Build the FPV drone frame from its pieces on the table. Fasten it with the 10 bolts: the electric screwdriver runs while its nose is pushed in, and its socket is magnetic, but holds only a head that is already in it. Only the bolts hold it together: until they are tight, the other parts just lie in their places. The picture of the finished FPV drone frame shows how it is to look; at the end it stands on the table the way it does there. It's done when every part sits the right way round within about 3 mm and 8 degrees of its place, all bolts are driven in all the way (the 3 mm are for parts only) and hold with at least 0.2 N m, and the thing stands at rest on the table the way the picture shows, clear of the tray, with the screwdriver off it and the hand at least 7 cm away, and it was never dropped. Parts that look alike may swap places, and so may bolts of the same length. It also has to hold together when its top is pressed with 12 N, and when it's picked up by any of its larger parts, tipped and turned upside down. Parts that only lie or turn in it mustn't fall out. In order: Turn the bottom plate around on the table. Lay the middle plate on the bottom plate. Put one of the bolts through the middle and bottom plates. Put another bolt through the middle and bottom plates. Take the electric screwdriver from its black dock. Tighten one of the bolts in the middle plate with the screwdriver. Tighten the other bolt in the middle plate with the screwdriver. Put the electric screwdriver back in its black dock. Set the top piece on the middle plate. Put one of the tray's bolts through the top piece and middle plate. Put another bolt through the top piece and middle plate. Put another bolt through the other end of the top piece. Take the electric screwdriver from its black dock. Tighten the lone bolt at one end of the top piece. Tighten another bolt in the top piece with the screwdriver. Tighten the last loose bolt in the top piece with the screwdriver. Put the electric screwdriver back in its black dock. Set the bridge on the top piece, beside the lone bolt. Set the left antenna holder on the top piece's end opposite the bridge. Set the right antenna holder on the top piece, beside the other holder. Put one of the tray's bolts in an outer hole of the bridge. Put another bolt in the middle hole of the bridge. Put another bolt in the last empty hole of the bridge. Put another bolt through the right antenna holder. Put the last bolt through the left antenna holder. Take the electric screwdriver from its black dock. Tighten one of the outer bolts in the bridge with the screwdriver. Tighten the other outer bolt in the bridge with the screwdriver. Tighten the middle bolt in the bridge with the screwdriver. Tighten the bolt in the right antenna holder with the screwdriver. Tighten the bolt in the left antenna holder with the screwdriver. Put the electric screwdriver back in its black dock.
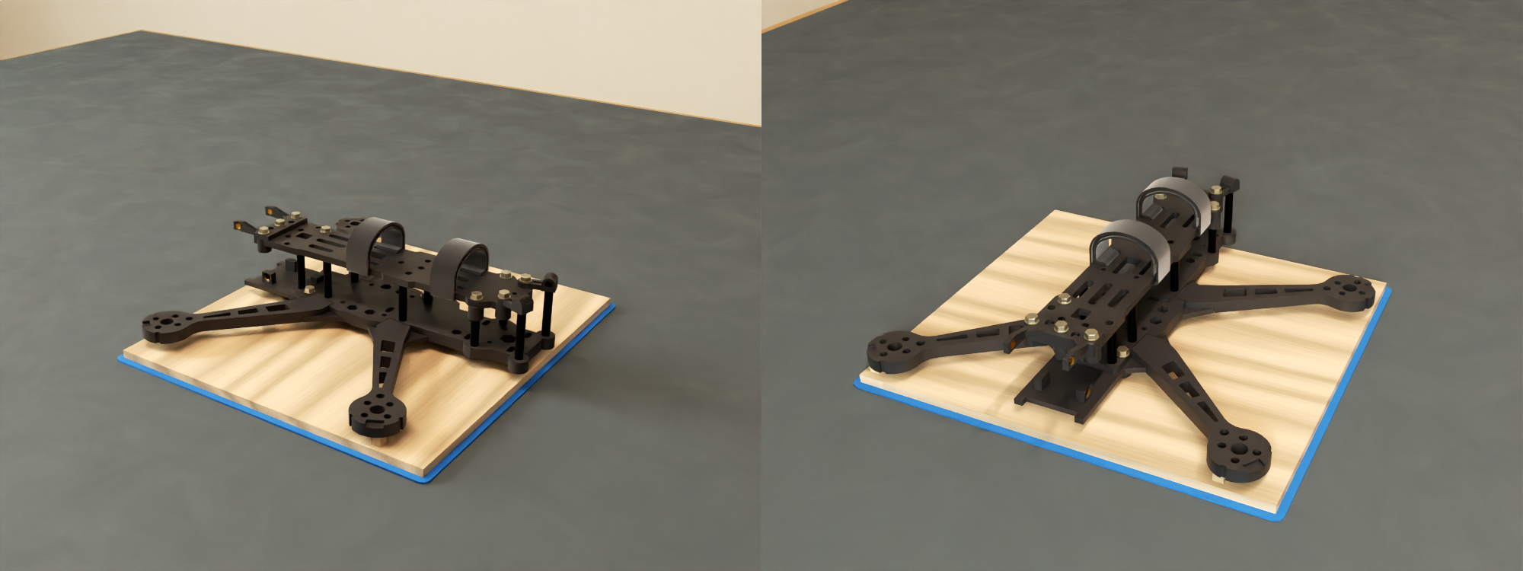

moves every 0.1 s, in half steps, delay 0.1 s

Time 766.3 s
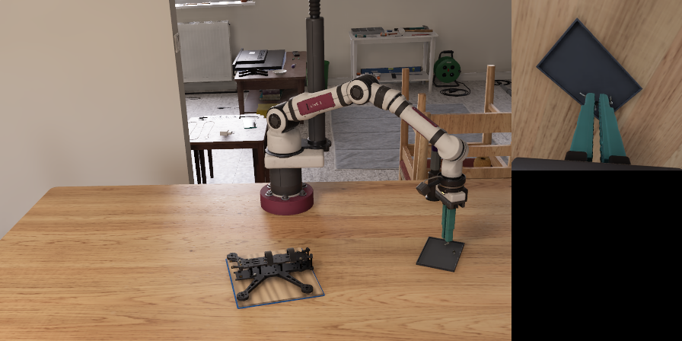C523 R611697590501600503483498599006

R428480446518556498500
R417490441519562496500
R411494442521566497500
R408492447523568498500
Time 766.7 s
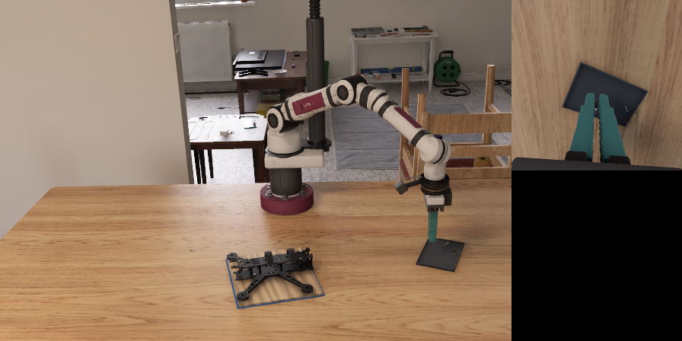C523 R595693579508599514524484596006

R407490452524568497500
R405490455525568495500
R403490458525568495500
R402492463528568495500
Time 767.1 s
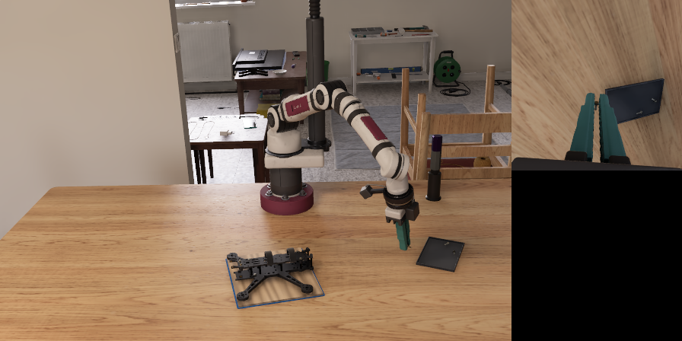C523 R575691568522594525566467567006

R401492467529568493500
R399492470530568491500
R399492475530568491500
R399492482534566489500
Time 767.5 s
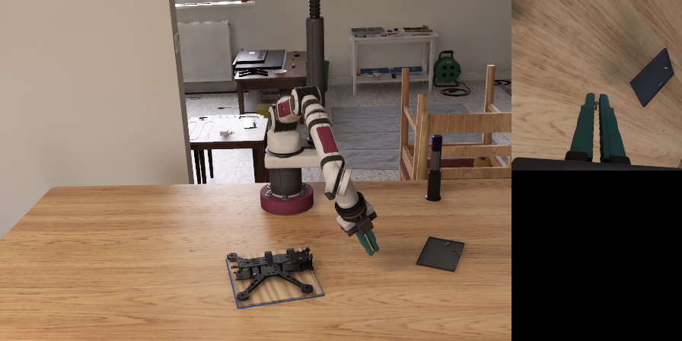C523 R554689562542586528586452519006

R397492488535566487500
R396492493536566486500
R397492495536566483500
R395492502538566480500
